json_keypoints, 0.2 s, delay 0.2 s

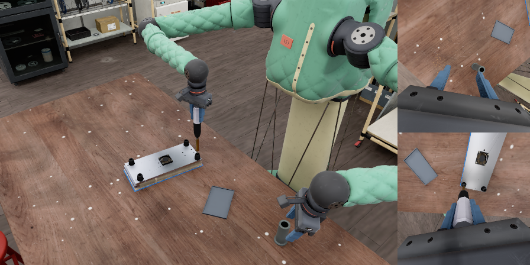R 588 -91 260, 0 1 -100, 28 -96 -1, 29. L 698 486 262, 6 -30 -95, -75 -64 16, 60. Base. Camera 1261 790 1061, -48 -62 -62, -79 61 0
{"right": {"points": [588.4, -91.6, 380.4, 581.1, -67.2, 260.5, 594.9, -114.4, 260.2]}, "left": {"points": [691.2, 522.3, 375.9, 668.2, 460.6, 267.9, 728.4, 512.2, 255.4]}, "base": [0.0, 0.0, 0.000]}

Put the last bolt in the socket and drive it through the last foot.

{"right": {"points": [588.2, -91.4, 381.5, 582.4, -72.0, 261.6, 593.3, -109.4, 261.4]}, "left": {"points": [696.9, 586.9, 404.0, 671.4, 548.7, 286.1, 725.4, 607.9, 282.5]}, "base": [0.0, -0.1, 0.000]}
